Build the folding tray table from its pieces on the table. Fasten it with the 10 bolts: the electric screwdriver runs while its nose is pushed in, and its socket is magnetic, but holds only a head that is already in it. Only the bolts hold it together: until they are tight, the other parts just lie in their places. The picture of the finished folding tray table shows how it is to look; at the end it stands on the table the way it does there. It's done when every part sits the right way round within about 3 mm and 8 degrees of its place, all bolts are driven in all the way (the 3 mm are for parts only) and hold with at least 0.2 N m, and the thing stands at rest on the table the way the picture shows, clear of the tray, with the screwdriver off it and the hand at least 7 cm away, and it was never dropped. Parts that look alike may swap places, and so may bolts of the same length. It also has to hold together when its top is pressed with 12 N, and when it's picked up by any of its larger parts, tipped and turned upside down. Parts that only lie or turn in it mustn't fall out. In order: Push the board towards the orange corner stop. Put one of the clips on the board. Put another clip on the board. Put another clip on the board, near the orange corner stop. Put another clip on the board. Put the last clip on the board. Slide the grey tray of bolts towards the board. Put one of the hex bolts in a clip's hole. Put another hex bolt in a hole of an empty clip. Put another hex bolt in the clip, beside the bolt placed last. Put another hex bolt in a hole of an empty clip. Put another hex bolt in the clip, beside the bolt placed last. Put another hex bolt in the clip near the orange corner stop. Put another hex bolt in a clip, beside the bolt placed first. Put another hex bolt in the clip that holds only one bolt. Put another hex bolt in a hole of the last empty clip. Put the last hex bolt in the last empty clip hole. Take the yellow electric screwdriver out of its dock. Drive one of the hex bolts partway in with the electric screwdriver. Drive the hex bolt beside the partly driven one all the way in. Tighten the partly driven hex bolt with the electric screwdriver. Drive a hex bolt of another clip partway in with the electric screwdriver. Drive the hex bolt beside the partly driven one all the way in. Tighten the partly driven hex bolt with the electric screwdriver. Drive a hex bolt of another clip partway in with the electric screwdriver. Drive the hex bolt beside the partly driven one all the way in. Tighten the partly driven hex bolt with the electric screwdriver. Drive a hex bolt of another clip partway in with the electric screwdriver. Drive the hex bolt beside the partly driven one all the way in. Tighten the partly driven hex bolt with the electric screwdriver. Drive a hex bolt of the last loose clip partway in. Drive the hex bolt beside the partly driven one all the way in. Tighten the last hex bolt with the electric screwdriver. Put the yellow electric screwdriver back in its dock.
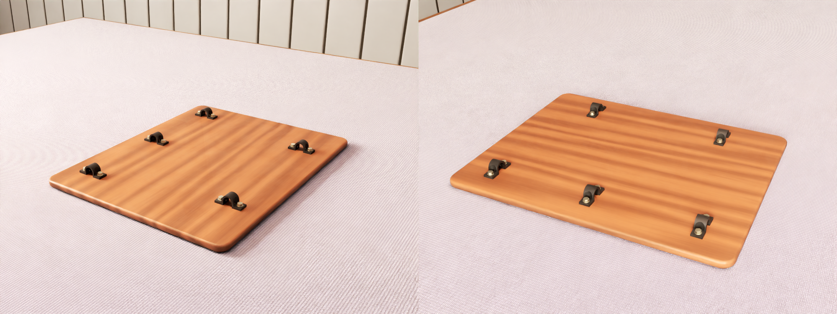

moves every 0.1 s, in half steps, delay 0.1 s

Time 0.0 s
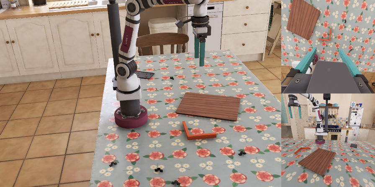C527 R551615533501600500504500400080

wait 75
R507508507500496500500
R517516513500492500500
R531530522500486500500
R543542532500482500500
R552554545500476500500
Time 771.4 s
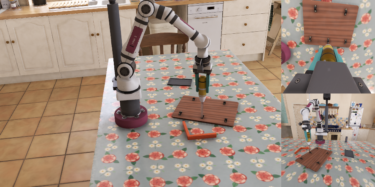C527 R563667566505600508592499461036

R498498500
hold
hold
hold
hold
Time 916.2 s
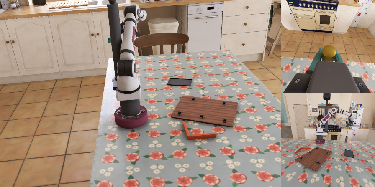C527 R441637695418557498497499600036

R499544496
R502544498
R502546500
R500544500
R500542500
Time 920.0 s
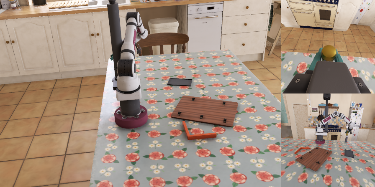C527 R442664694418557498497499600036

hold
R500500498
hold
hold
R500498500
R500492500
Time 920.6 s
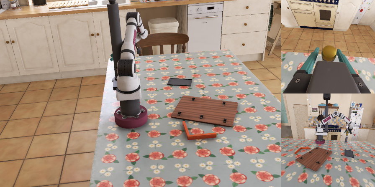C527 R441664694418557498497500600062

R500482500
R498468502
R496454503
R494444501500500502500
R494440499
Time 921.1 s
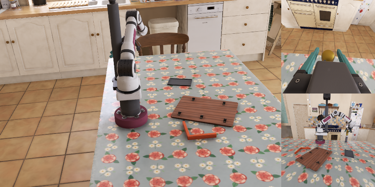C527 R441658694418557498497500600062

R498438498
R502436500
R504440499
R504448499
R502464500
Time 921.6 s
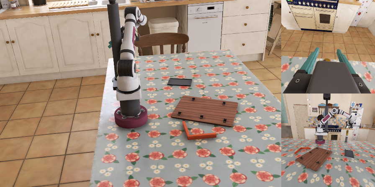C527 R441641694418557498497499600062

R500478500
R500490498
R500496500
hold
hold
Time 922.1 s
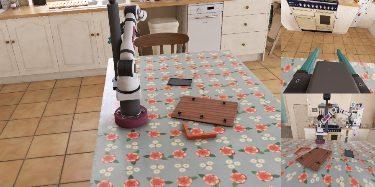C527 R441636694418557498497499600062

hold
hold
hold
hold
hold
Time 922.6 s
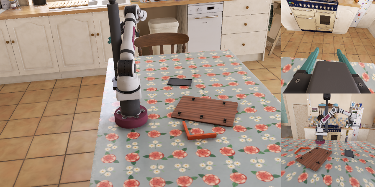C527 R441636694418557498497499600062

hold
hold
hold
hold
hold
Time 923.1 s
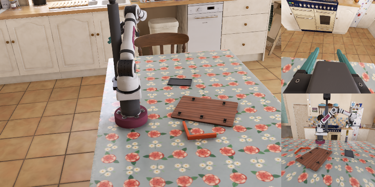C527 R441636694418557498497499600062

done
